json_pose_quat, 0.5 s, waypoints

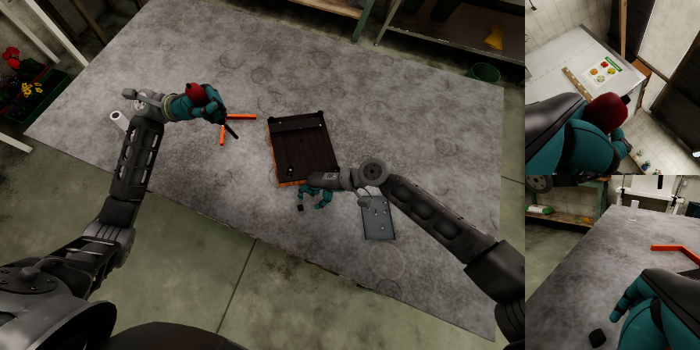R 430 -46 57, -42 6 -91, 13 99 0, 24, tips 15 20 124, 15 74 126, 6 43 74, -10 40 66. L 415 208 368, -52 -84 17, -83 46 -31, 0, tips 35 -62 103, 20 -36 70, 6 -35 69, -9 -32 64. Base. Camera 211 22 738, 33 14 -93, 40 -92 0
{"right": {"position": [0.430, -0.046, 0.057], "rotation": [0.216, -0.062, -0.974, -0.016], "gripper": 0.024, "thumb": [0.015, 0.020, 0.124], "index": [0.015, 0.074, 0.126], "middle": [0.006, 0.043, 0.074], "ring": [-0.010, 0.040, 0.066]}, "left": {"position": [0.415, 0.208, 0.368], "rotation": [0.602, 0.219, -0.604, 0.474], "gripper": 0.000, "thumb": [0.035, -0.062, 0.103], "index": [0.020, -0.036, 0.070], "middle": [0.006, -0.035, 0.069], "ring": [-0.009, -0.032, 0.064]}, "base": [0.000, 0.000, 0.000]}

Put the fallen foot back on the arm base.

{"right": {"position": [0.438, -0.053, 0.053], "rotation": [0.312, -0.197, -0.927, -0.067], "gripper": 0.025, "middle": [0.006, 0.044, 0.074]}, "left": {"rotation": [0.600, 0.219, -0.606, 0.473], "thumb": [0.035, -0.064, 0.103], "index": [0.022, -0.046, 0.057], "middle": [0.006, -0.043, 0.058], "ring": [-0.009, -0.042, 0.055]}}
